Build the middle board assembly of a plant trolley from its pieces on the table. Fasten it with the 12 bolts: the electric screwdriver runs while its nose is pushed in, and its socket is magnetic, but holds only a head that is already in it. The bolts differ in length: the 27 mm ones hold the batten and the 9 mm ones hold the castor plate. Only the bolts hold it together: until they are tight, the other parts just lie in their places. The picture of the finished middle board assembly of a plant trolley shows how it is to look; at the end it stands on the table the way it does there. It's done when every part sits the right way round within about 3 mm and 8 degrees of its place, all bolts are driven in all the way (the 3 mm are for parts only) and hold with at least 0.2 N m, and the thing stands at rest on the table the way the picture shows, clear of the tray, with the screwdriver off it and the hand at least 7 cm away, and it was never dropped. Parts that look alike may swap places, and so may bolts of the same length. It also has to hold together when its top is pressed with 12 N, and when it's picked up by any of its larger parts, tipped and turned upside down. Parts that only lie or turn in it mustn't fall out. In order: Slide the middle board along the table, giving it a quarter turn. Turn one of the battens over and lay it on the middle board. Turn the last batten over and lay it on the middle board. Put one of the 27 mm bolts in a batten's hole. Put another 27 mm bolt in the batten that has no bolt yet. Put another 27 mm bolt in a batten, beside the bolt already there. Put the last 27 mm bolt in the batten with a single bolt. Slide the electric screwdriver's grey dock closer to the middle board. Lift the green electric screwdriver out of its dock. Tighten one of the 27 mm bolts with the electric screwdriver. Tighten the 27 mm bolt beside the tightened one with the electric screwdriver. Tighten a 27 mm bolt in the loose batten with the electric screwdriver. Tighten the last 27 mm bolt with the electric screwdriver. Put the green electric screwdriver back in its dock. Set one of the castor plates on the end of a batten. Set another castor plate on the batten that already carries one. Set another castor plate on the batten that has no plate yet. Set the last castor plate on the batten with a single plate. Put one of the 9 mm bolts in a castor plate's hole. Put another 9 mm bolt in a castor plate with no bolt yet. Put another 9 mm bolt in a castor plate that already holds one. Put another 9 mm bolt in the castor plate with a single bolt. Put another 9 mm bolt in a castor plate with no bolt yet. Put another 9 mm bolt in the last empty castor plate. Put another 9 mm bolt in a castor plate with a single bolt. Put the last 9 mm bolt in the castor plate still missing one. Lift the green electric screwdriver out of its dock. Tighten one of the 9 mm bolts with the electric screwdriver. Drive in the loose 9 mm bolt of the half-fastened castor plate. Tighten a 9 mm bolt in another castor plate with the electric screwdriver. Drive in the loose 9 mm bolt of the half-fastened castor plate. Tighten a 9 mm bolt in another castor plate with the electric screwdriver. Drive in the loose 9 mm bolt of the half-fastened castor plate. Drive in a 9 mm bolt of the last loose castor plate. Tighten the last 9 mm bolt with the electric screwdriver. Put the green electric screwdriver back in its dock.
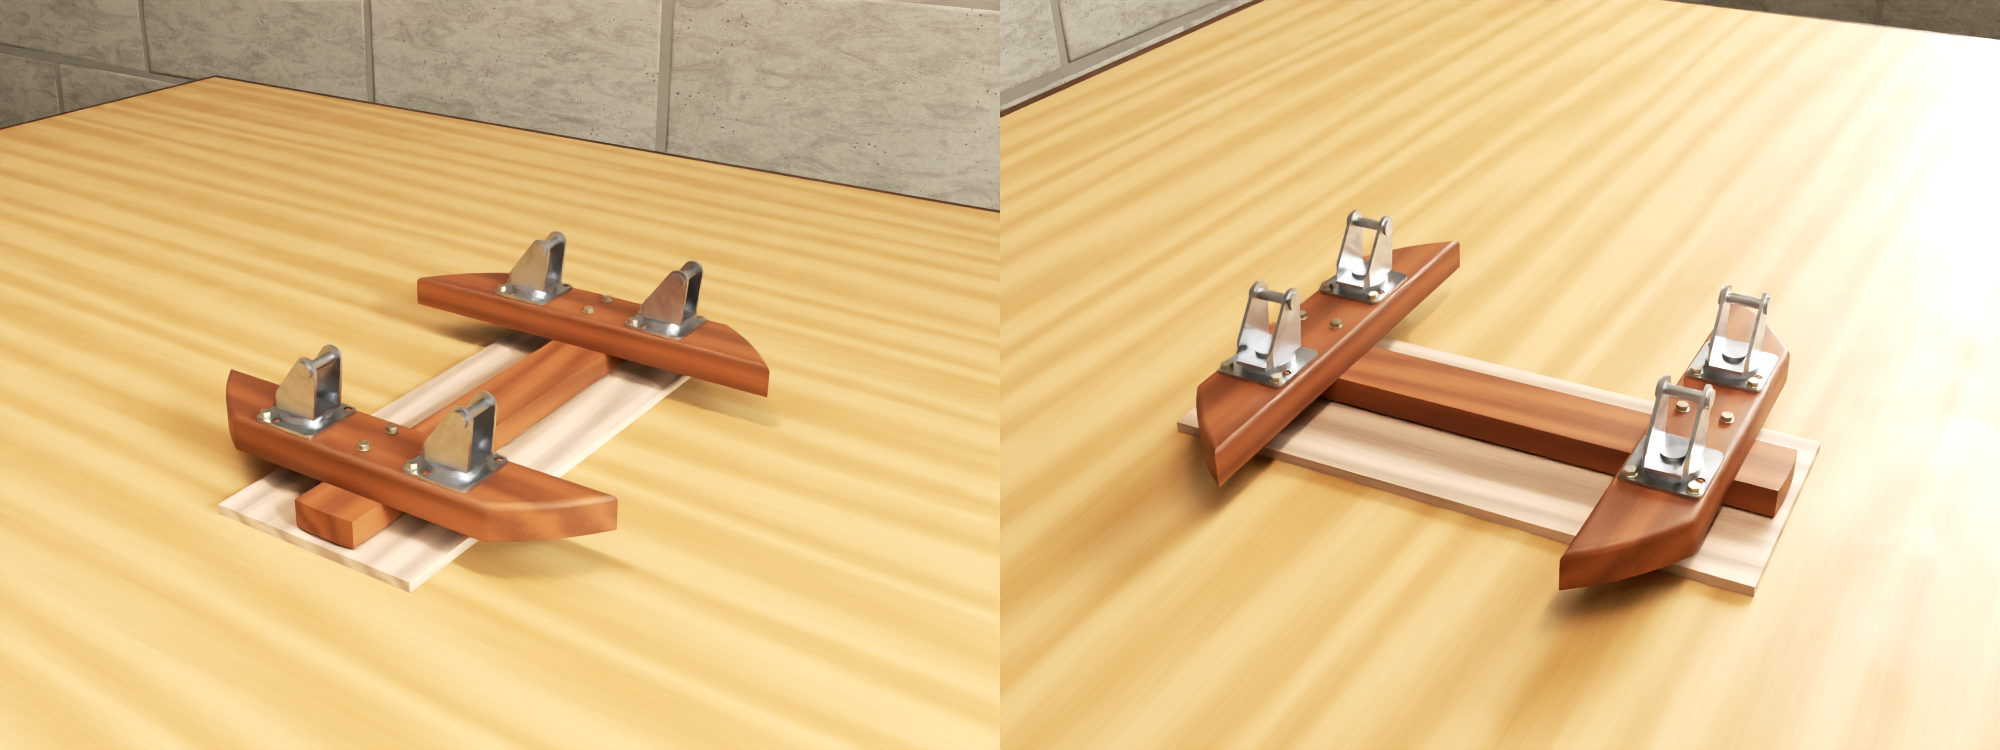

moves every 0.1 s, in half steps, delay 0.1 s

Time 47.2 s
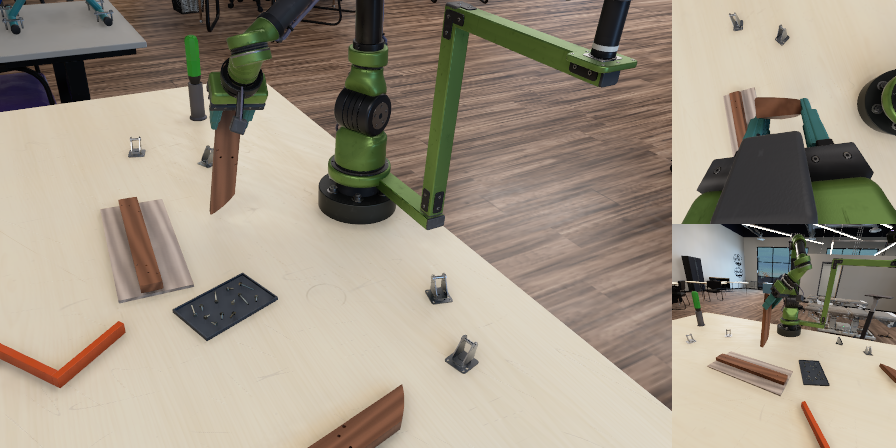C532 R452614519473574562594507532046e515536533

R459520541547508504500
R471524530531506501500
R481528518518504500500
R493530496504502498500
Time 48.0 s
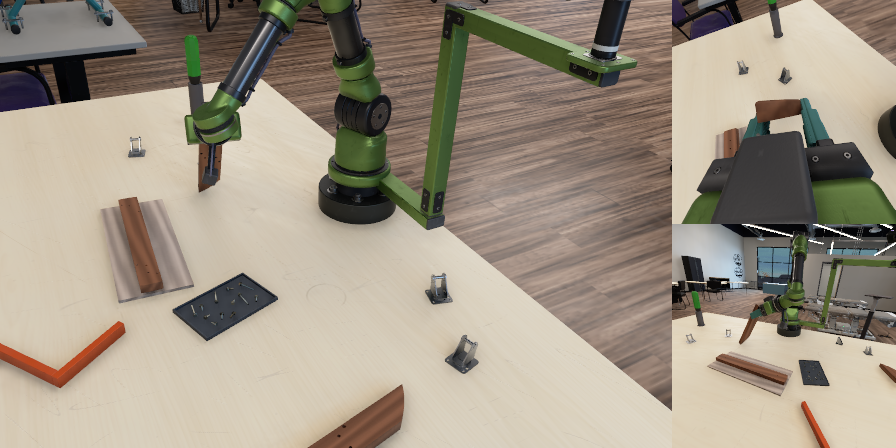C532 R443625525479551584597499525046e497542514

R509538447464498492500
R510542453463498491500
R510544455463498491500
R511548457464498490500
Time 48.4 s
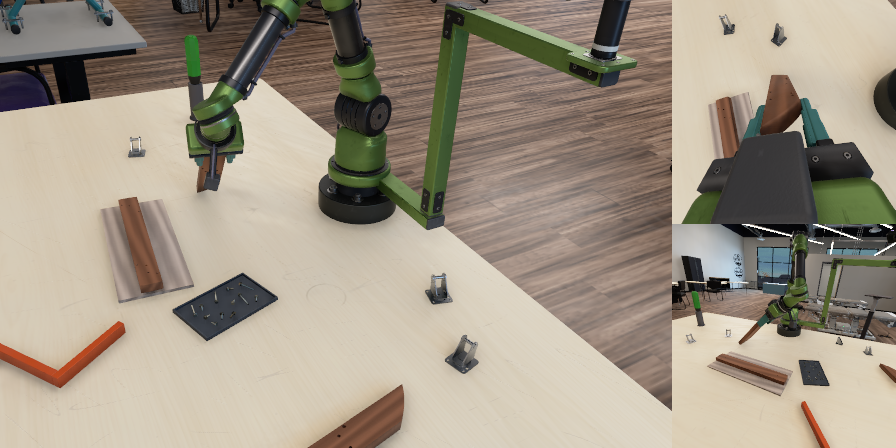C532 R446633514483571568597500525046e498541516

R510550458464500490500
R509550463463500491500
R511552467463500491500
R511554470464500490500
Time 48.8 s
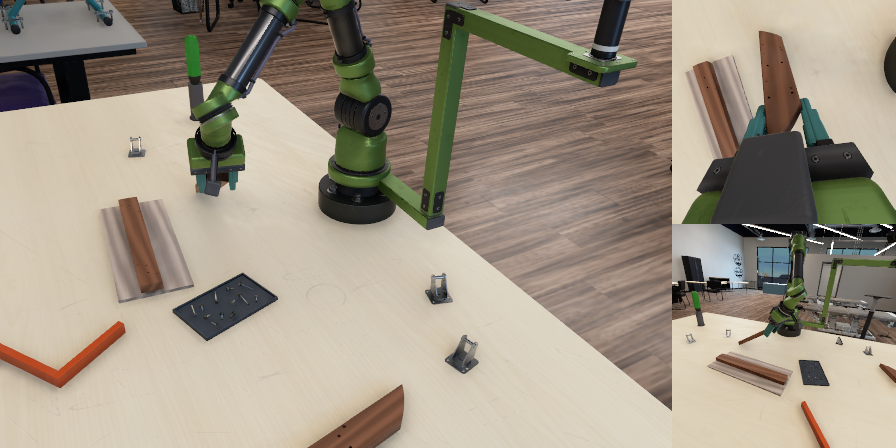C532 R448643505487587548597500525045e497541517

R509554471464500490500
R507554477464500490500
R504556480465500491500
R503554484468500491500
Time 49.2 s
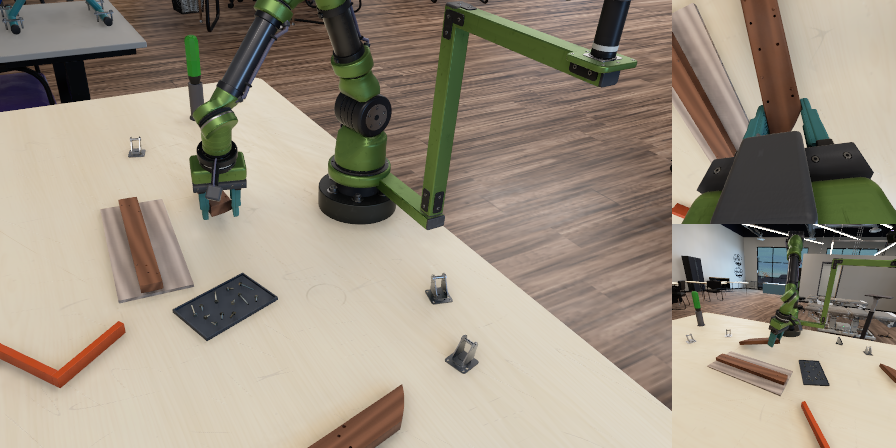C532 R450655499494597524597500525046e494542519

R505550488470500492500
R504538493476500494500
R503526497484500497521
hold
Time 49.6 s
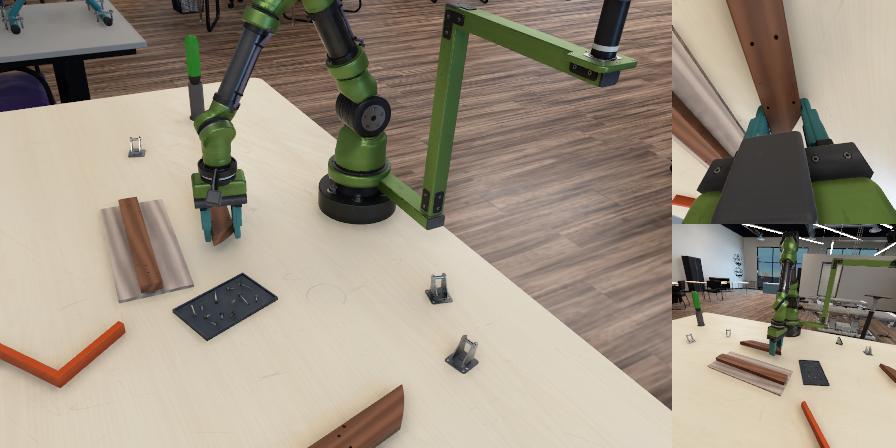C532 R450665496499600503597501525045e487544520

hold
R500500500498500499500
hold
hold
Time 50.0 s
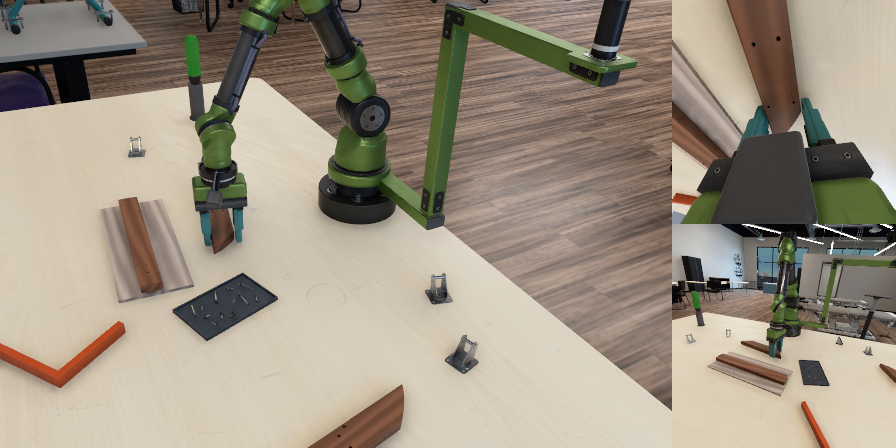C532 R451667496499600500597501525056e486544521

hold
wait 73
R500498503
R499494507
R495494517
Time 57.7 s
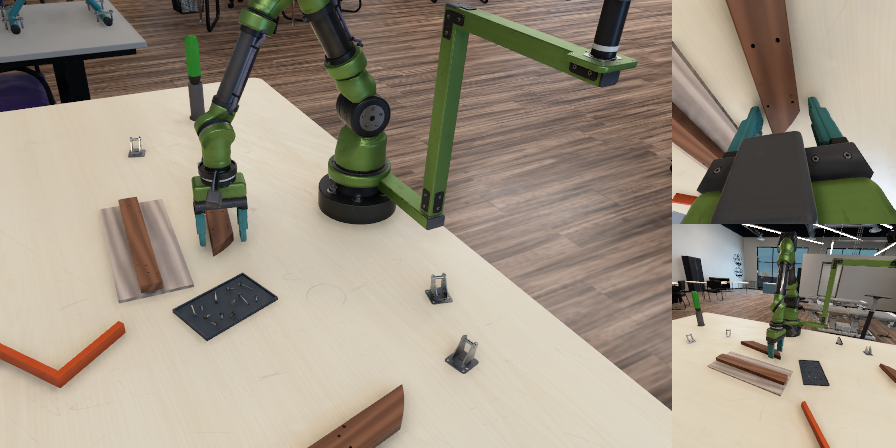C532 R451666496500600500597500526066e486544521

R491496535
R486498552
R483500559
R484502558
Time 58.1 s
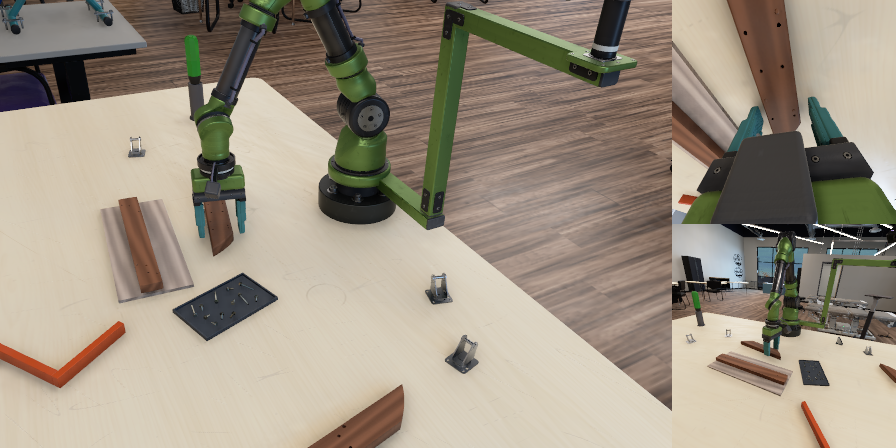C532 R449665503500600499597501526066e486543525

R486502555
R490502545
R493506526
R496508510
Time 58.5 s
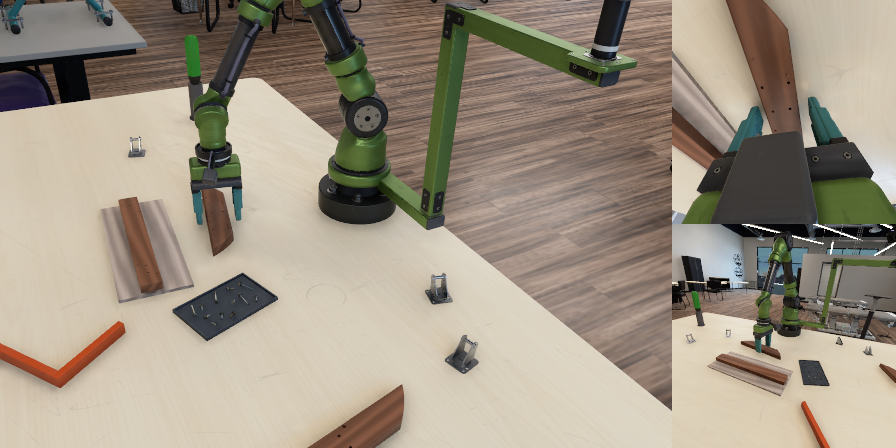C532 R446666515500600499597501525066e485543530

R497504503
hold
R500500500500500500460
R500500500500500500460
R500500500500500500460
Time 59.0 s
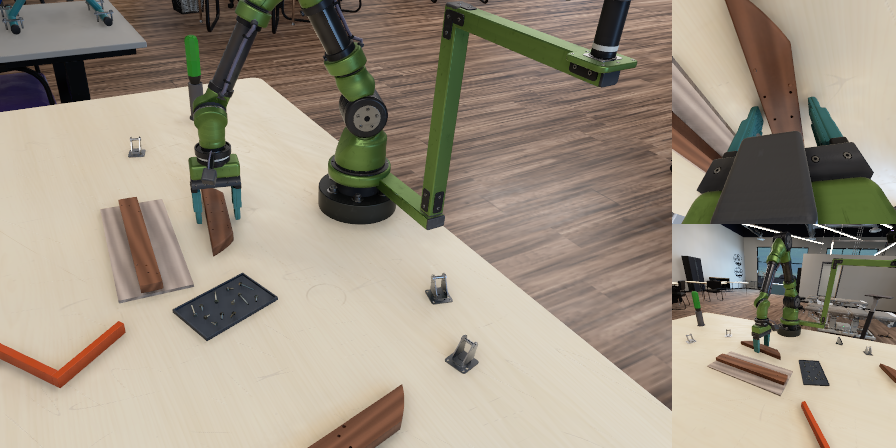C532 R445667516500600499597501525066e484544530

hold
R500500500500500500460
R500502500500500500490
R500500500500500500490
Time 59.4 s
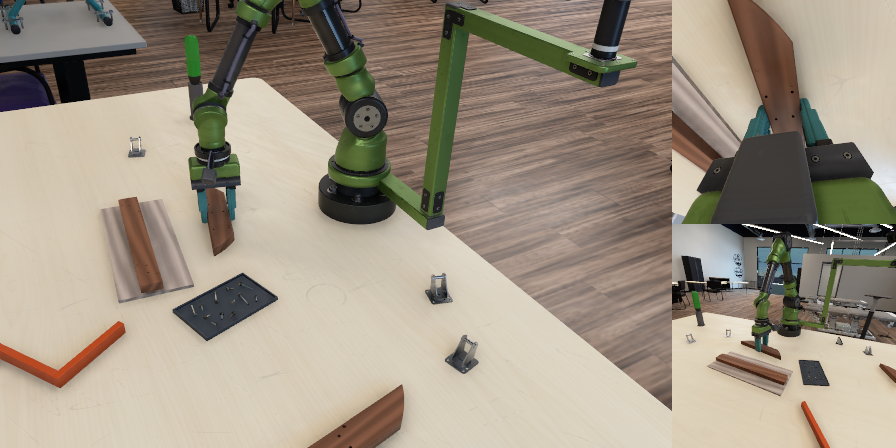C532 R445667516500600499597500525045e484544530

R500500500500500500490
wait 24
R500492500
R498484499500498500500
R493472499500492500500
R486464498500484500500
R474464499500470500500
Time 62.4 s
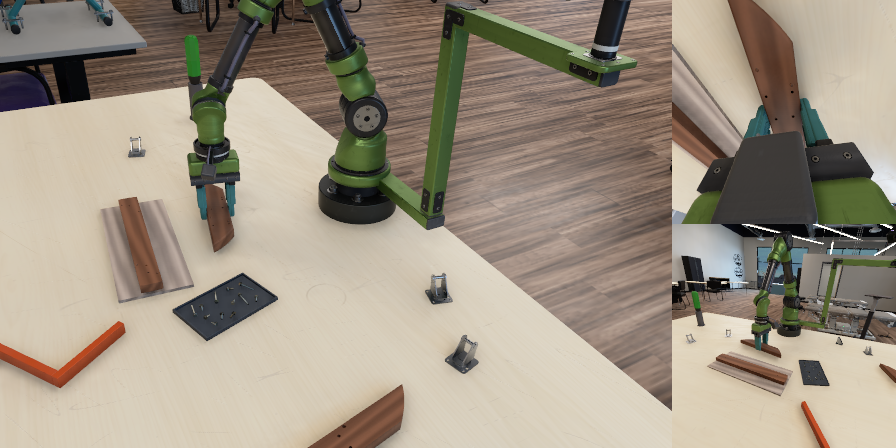C532 R444663516499600500596501528045e487542531

R460468500500456500500e494502516
R448476499501442498500
R439482500500432500500
R435484498500428500500
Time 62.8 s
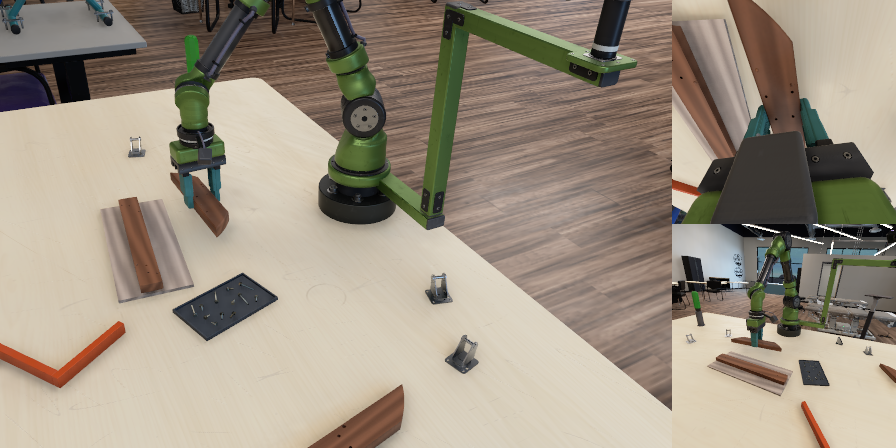C532 R436657516500600500582500557045e486542533

R433484497500426500500
R432486499500424500500
R431486500499424502500
R432486501499424502500
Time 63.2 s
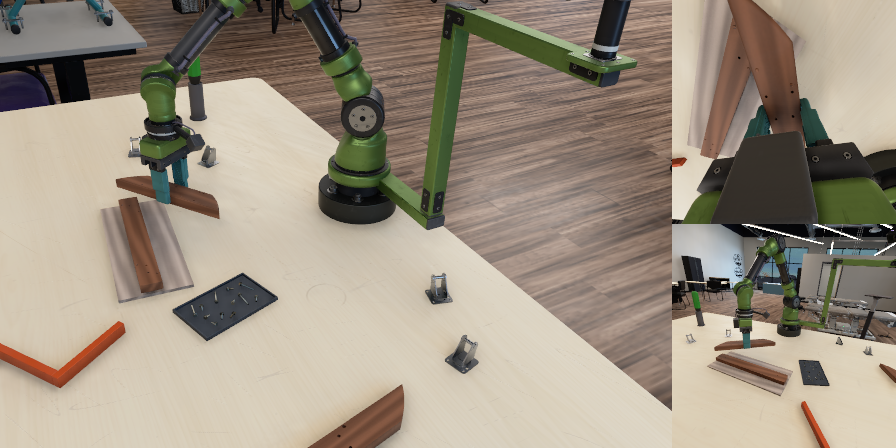C532 R422653516500600500539500592045e478547536

R435490504500428500500
R442496502500436500500
R453504499500446500500e466528515
R465514501502458501500
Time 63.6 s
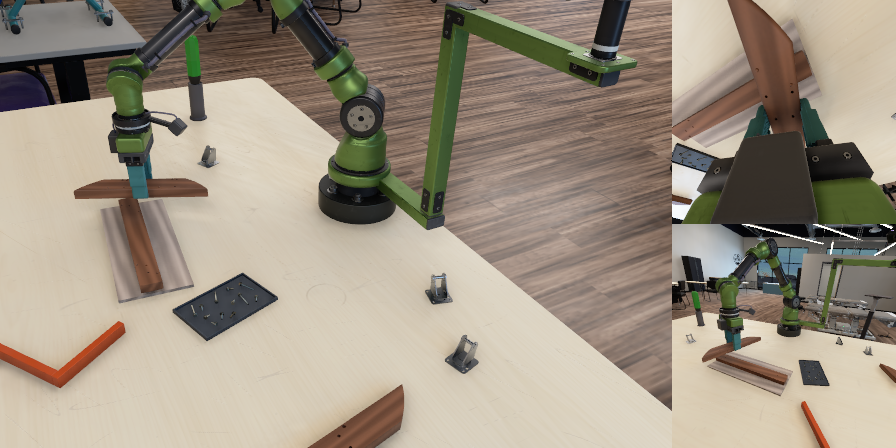C532 R408651516501600500486501599045e469553539

R473522500499470502500
R483526498499482502500
R492524501500490500500
R497518500
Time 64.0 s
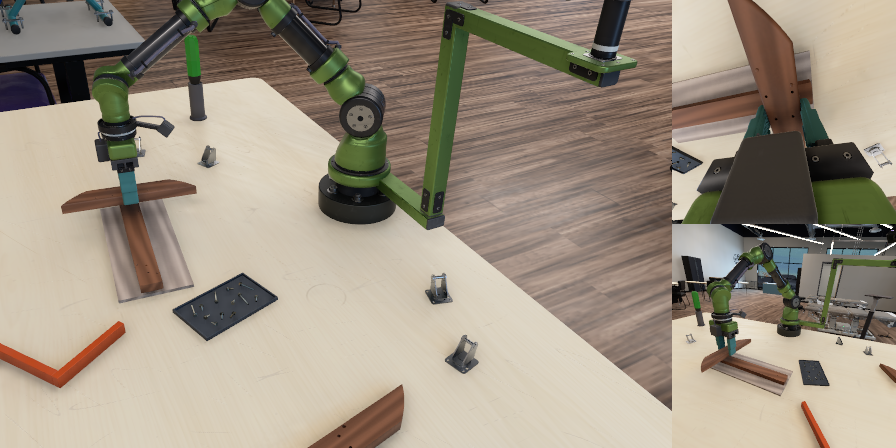C532 R402656516500600500463500593045e463558541

R500514500
hold
hold
hold
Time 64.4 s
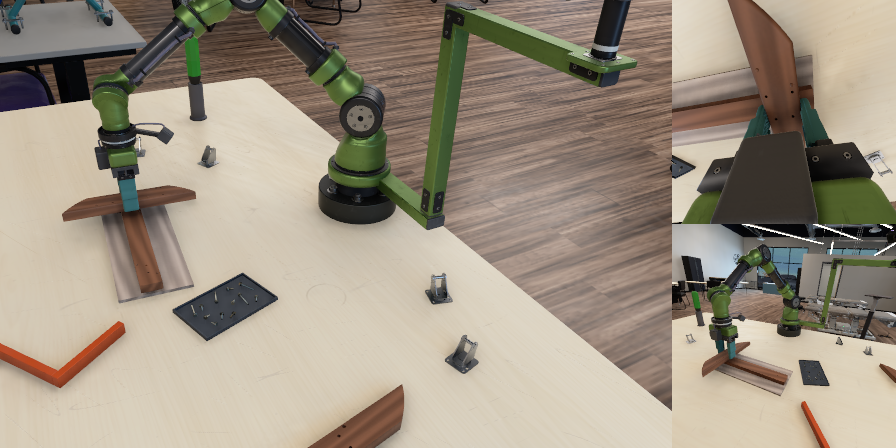C532 R401659516500600500461500592045e462560541

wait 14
R500500500
R500502500502500501500
R498504499
R498506499
R498506499
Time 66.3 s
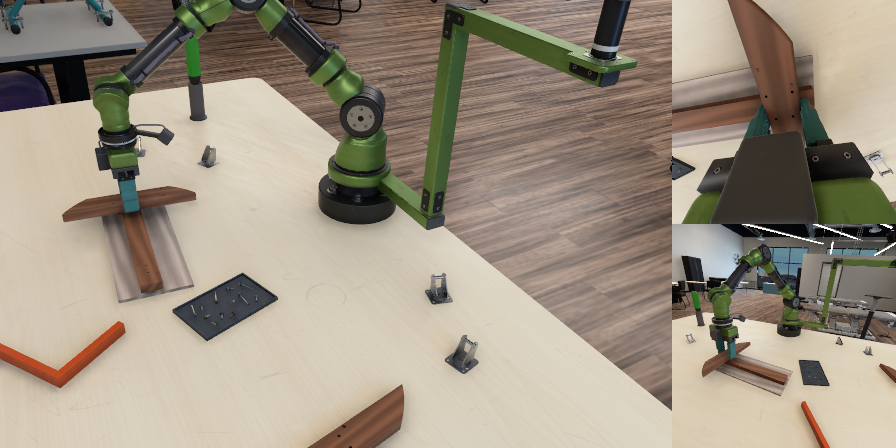C532 R401659516500600500461500592045e462560541

hold
R498502499
hold
hold
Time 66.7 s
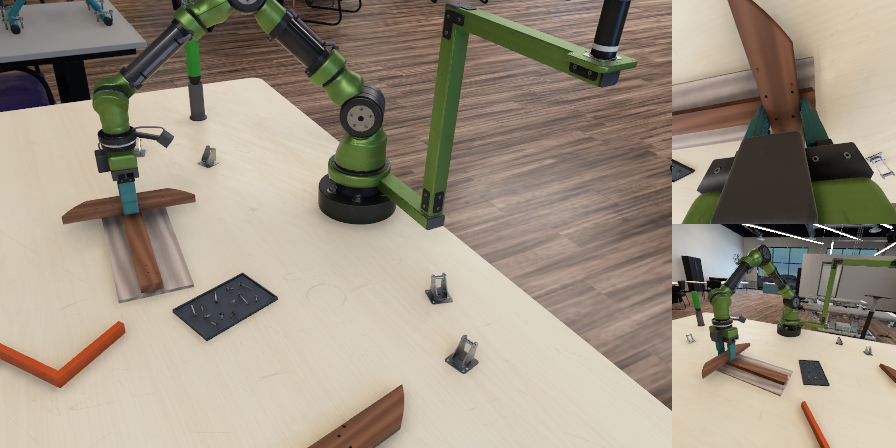C532 R401660516500600500461500592045e461560540

R501500498
R503500500
hold
R503500503
hold
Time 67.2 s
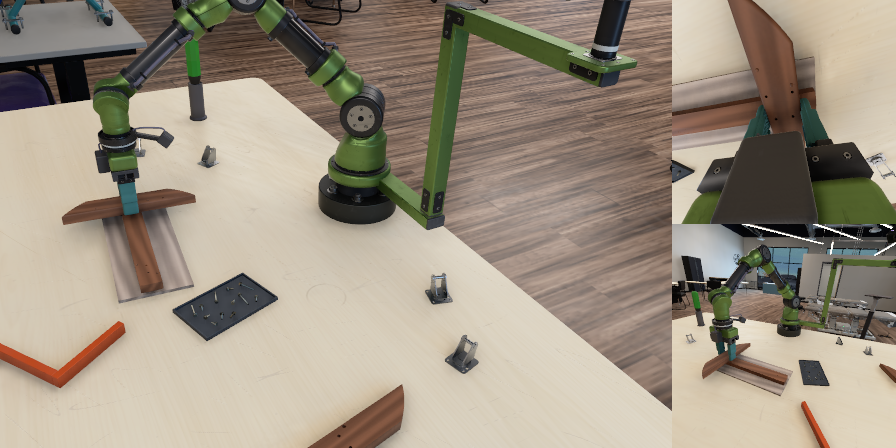C532 R401660516500600500461499592045e461560540

R500502503
R499502502500500500500
R499502502
R500504500
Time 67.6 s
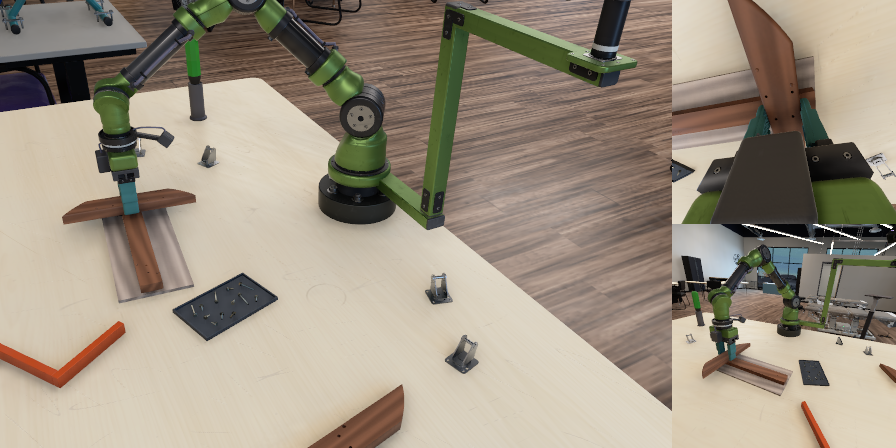C532 R401661516500600500461500592045e461560541

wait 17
R500502500500500500517
hold
hold
hold
hold
hold
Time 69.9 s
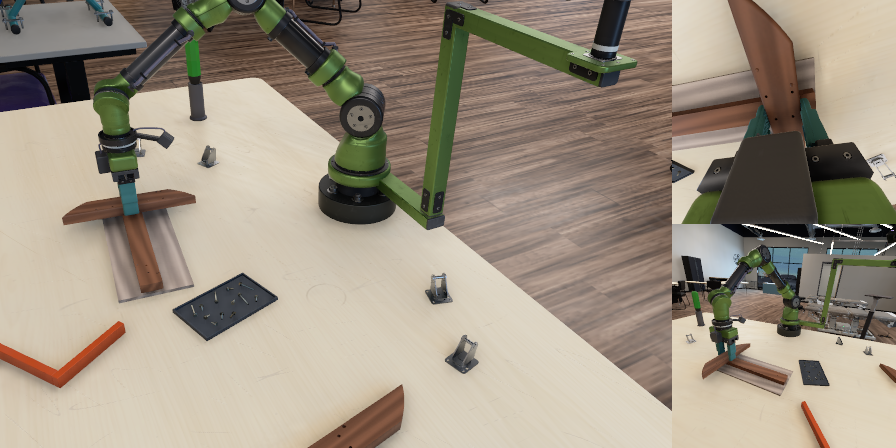C532 R401661516500600500461500592045e461560541

hold
hold
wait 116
R500498500
R500490500
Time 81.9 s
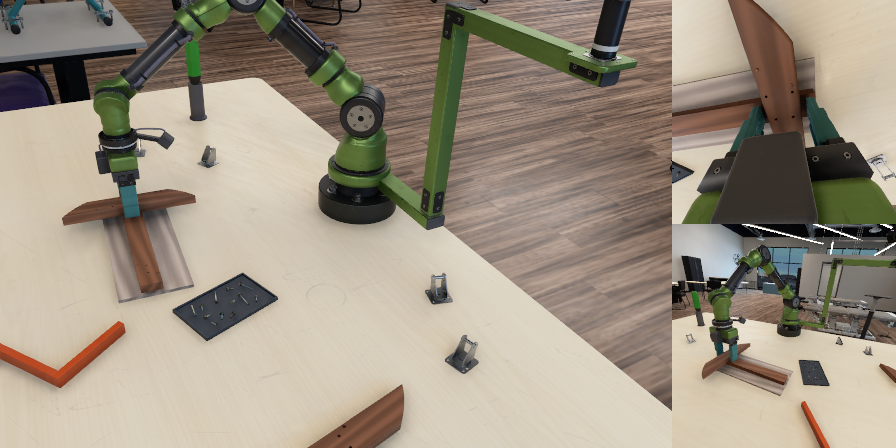C532 R401661516500600500461500592062e461561541

R503480497502498501500
R505468491502494501500
R510462480503486503504
R519468461505474504500
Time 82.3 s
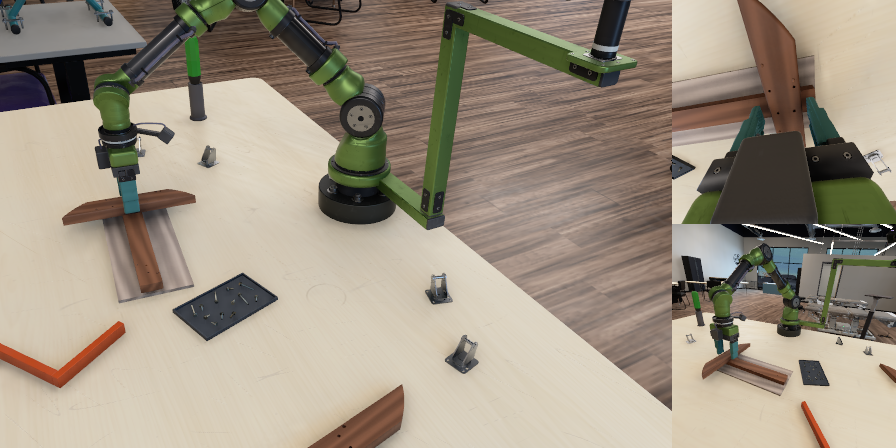C532 R402657515499600501459499591062e463558540

R530478441508460507500
R538490427511450509500
R543498418511444509500
R548502415512440508500e515490465
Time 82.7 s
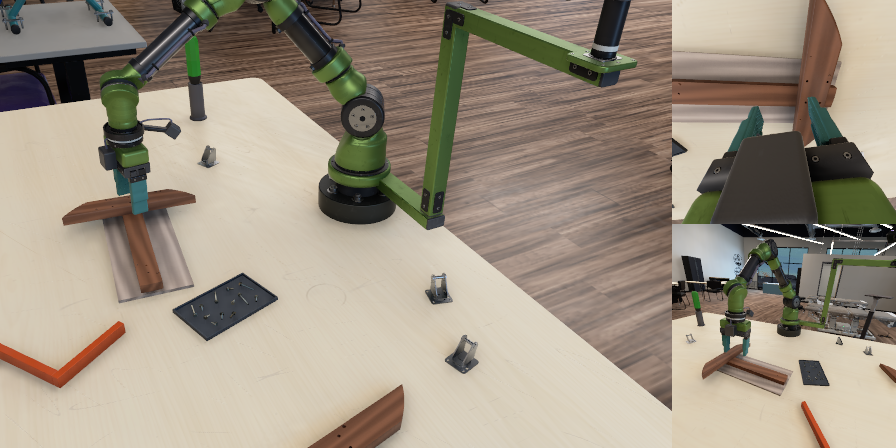C532 R407652503493600505436492576066e468554534

R551504415513440509500
R553502416512442511500
R556500416512444511500
R559502418512444511500
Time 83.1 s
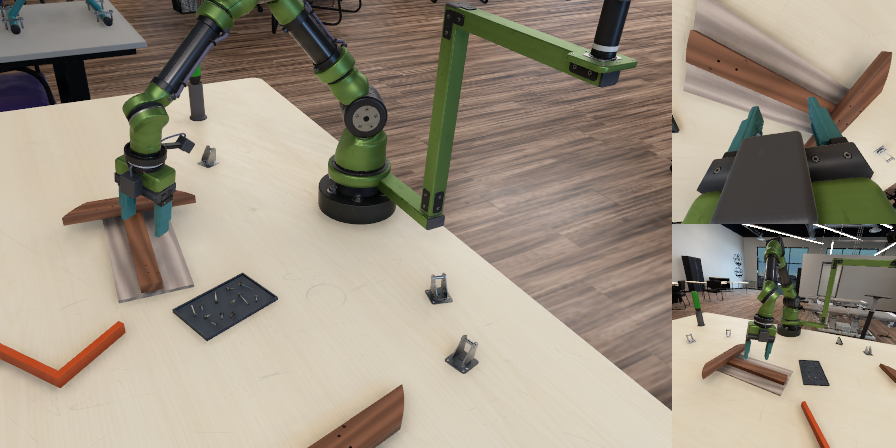C532 R419652484482598509410480540066e472551526

R561502418512444511500
R561502418513446509500
R563500419513446509500e513504461
R564500421512446511500
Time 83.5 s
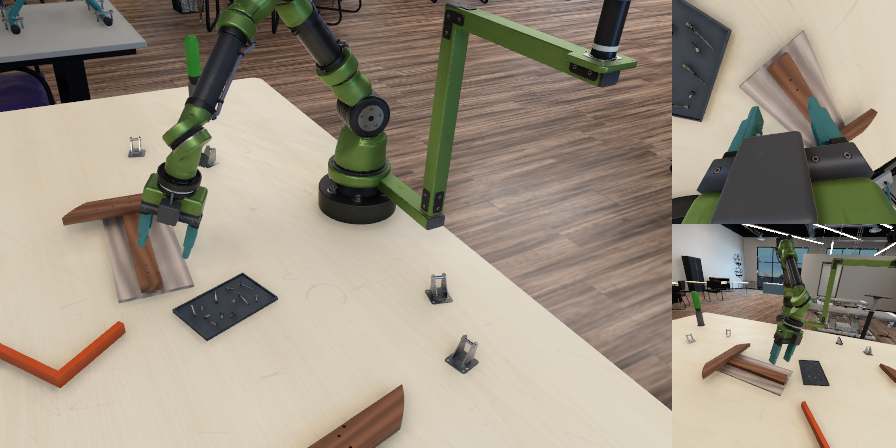C532 R432653466471595508404471497066e477550516

R566500422514446512500
R570500423514448512500
R573500426514448512500
R578500430514448512500
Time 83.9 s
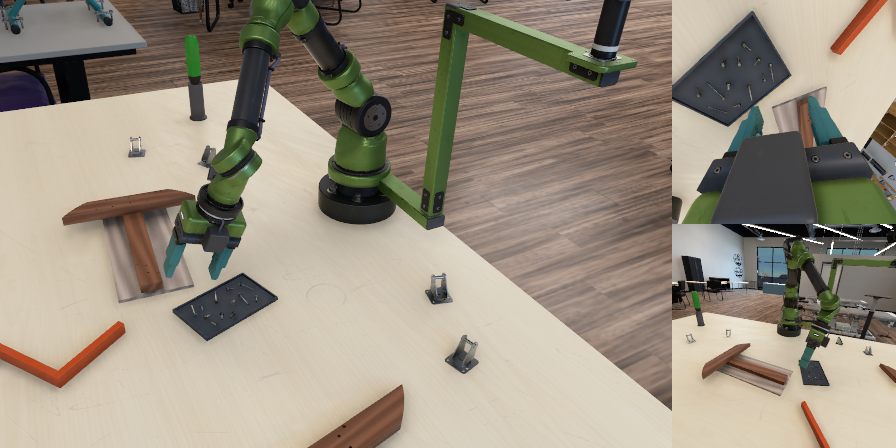C532 R447653449460592504417466456066e481552506

R579502431514448515500
R579502431514448515500
R579500431514450515500e527518454
R581500433514450515500
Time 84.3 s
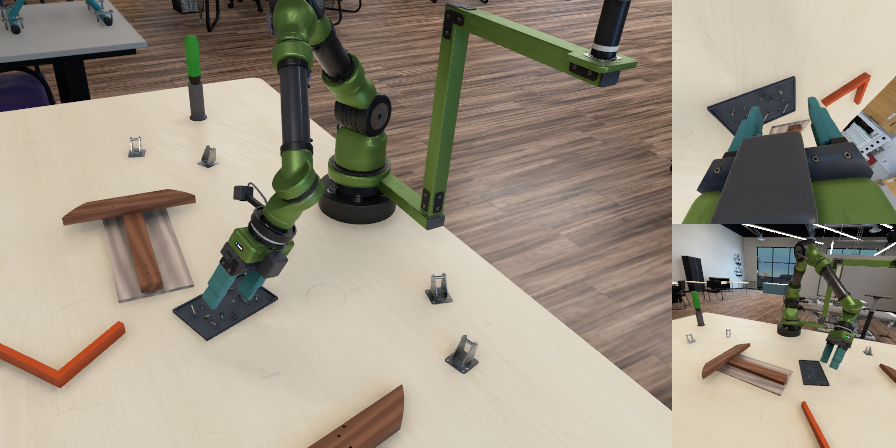C532 R464653434450587496445465424066e487554496

R581500435512450516500
R580498440514450518500
R581498444514452518500
R586498445513452519500
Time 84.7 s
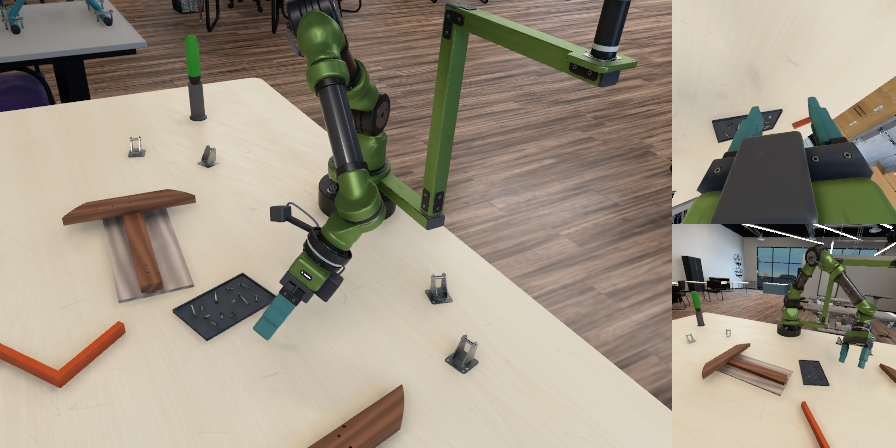C532 R482653419444581485482470406066e495558486

R589498445513452519500
R591498445511452521500
R594498447513452522500
R595500453513454522500e548528470
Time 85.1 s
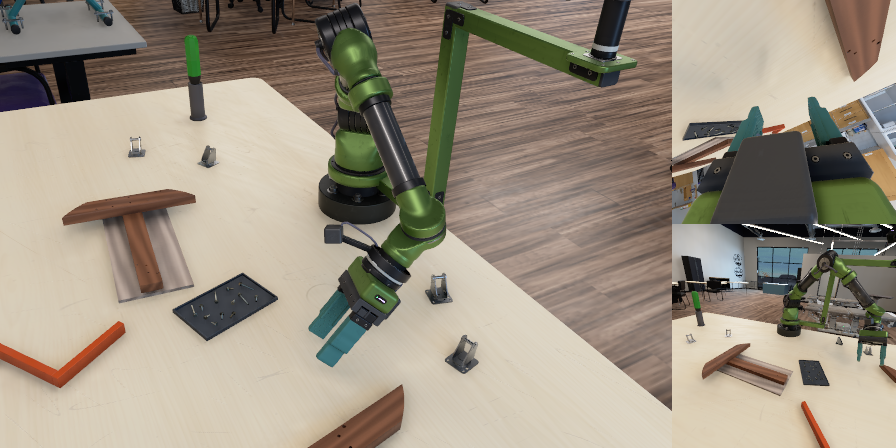C532 R501652407440575471521480404066e507562478

R589504456510456522500e531536468
R575510460508460521500e519540469
R559514464507466517500e511540472
R536520471505476512500e501540474
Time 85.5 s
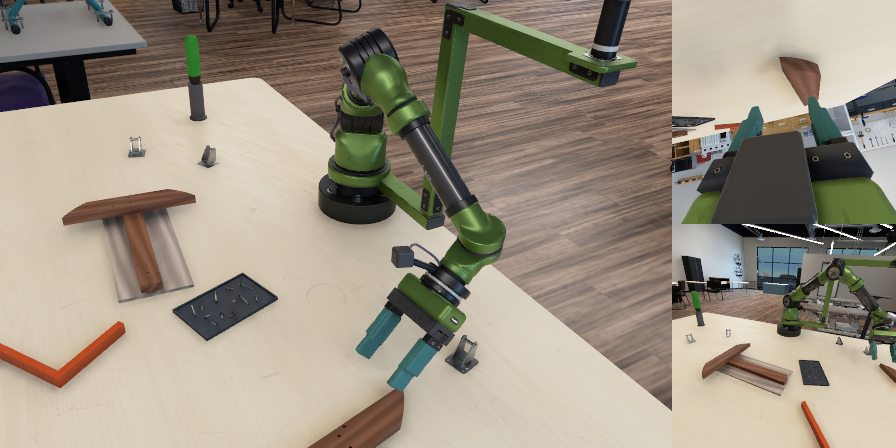C532 R520653397440568457554494416066e515569472

R515526476502486507500e494538479
R500524484500494503500
R495516490e489518491
R495506496
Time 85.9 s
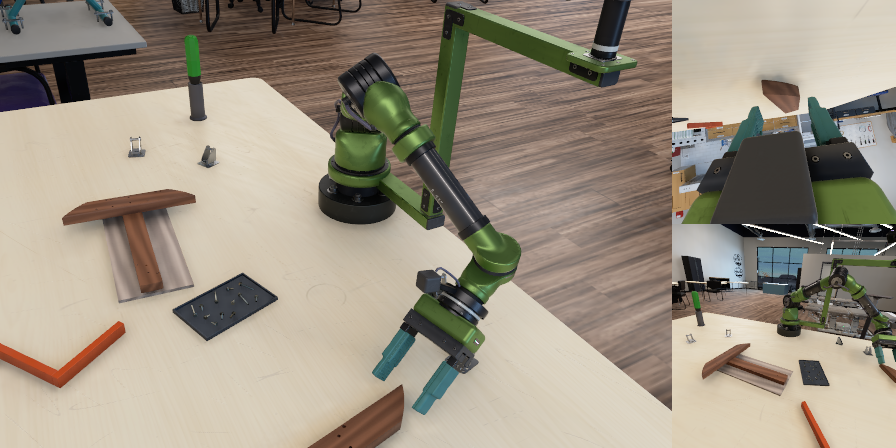C532 R525658392442565451564500423066e515577467

hold
R500500500
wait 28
R498502499
R498504496
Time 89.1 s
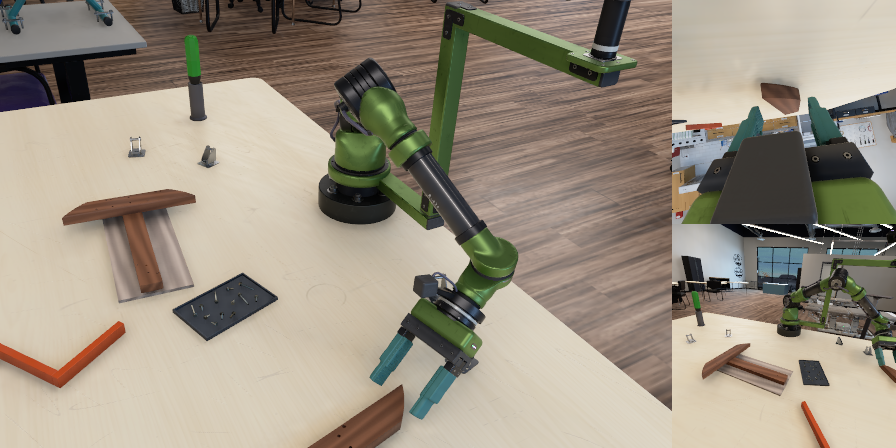C532 R524659392442565451564500423066e513578466

R494508492
R491516486
R486520485
R486518485
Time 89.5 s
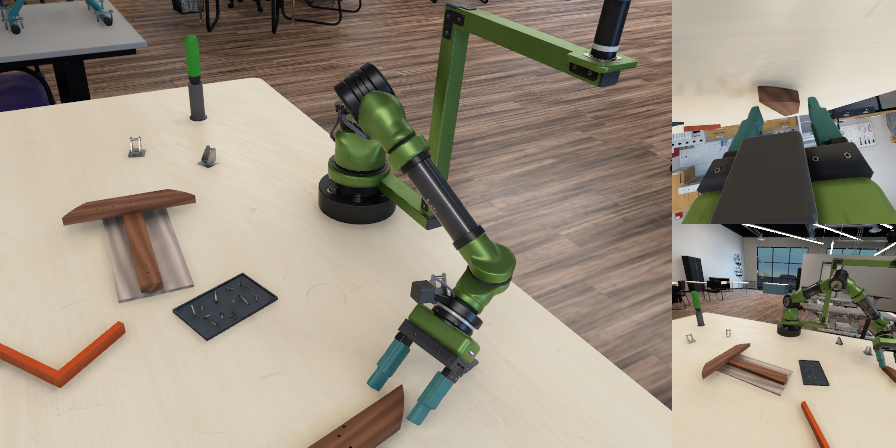C532 R523661390442565451564500423066e513580466

R486514488
R491510492
R495506496
hold
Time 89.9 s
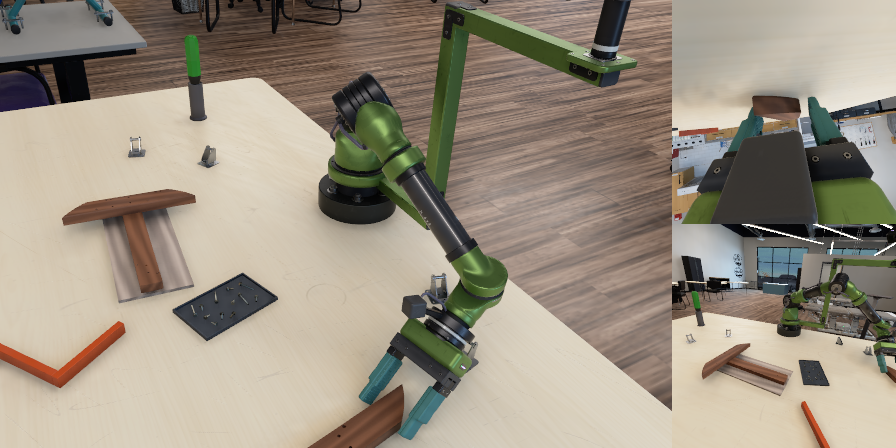C532 R520664387442565451564500423066e513583464

hold
R500500500500500500460
R500500500500500500460
R500500500500500500460
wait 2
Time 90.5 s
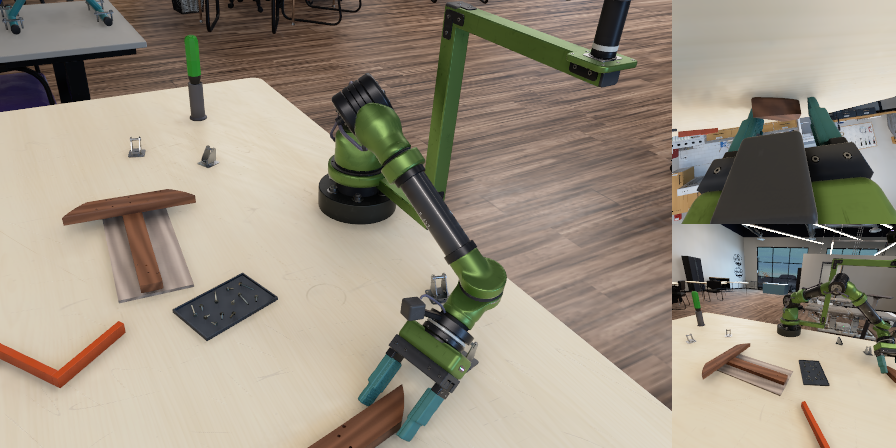C532 R520665387442565451564500423057e513583464

R500500500500500500460
R500500500500500500490
R499500502500500500490
R499500502500500500490
hold
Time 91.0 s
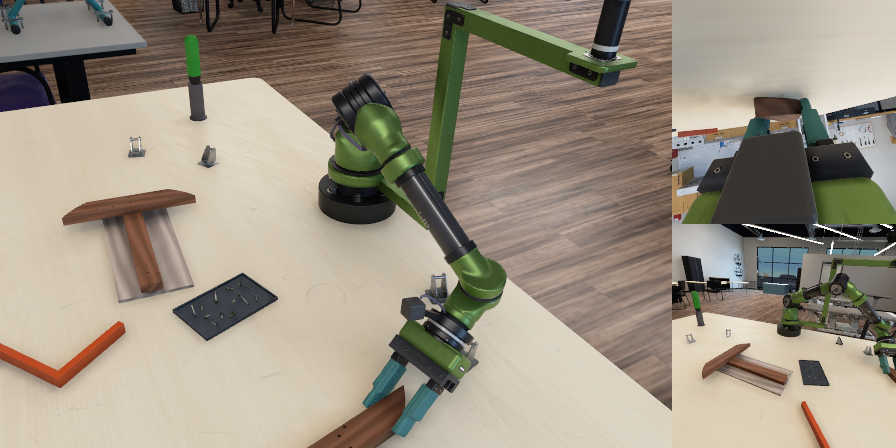C532 R520665387442565451564500423046e512583464

hold
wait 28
R500496500
R500490500
R500478500
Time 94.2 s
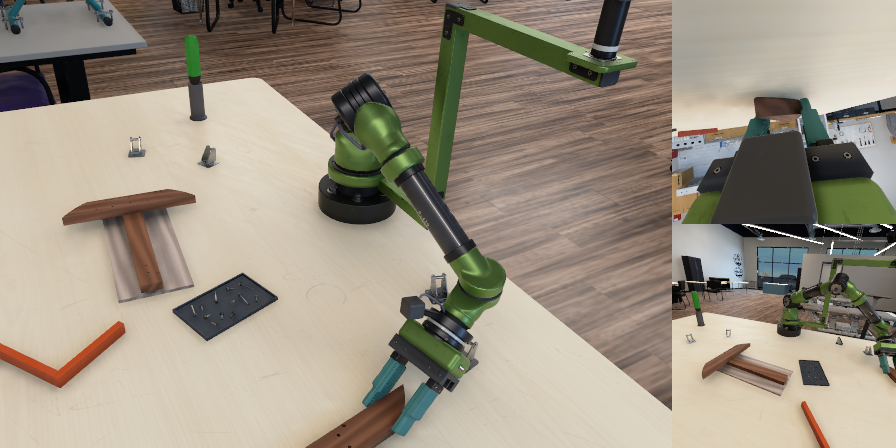C532 R520664387442565451564500423046e512583464

R500466500
R500454500e495478512
R499444502
R494442510503506500500
